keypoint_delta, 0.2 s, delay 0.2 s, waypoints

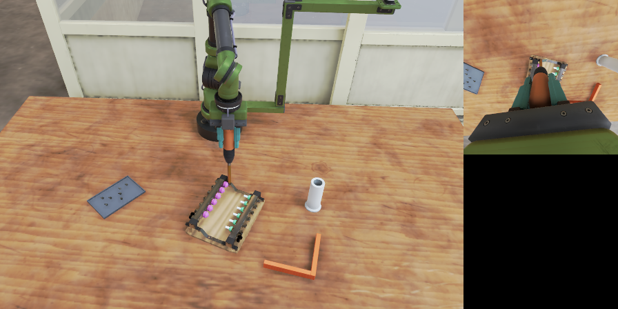R -10 683 796, 0 100 0, 100 0 -3, 32. Camera 884, 0 68 74, 100 0 0

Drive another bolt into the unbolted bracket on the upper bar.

R500494500516500500483500501
